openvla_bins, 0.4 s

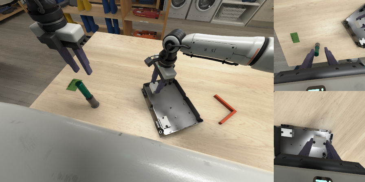R 100 -25 558, -10 55 83, -28 -82 51, 55. L -217 -85 411, 0 54 84, 97 20 -13, 46. Base. Camera 562, 0 -54 -84

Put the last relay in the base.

115 129 140 130 143 118 89 128 128 128 128 128 128 92 128 128 128
